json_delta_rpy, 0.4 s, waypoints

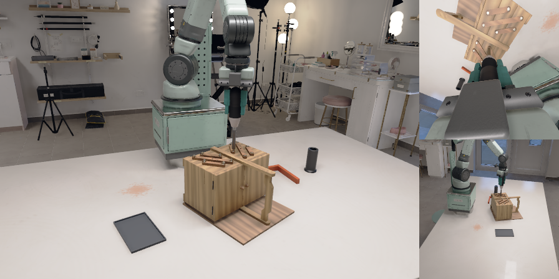R 347 31 302, 0 1 -100, -54 -84 -1, 35. Camera 1160 -374 549, -87 35 -35, 37 93 2

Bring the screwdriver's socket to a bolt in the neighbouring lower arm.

{"arm": {"position": {"x": -1.3, "y": 2.0, "z": -4.3}, "rotation": {"roll": -0.3, "pitch": -0.1, "yaw": 0.0}, "grip": 0.00}}
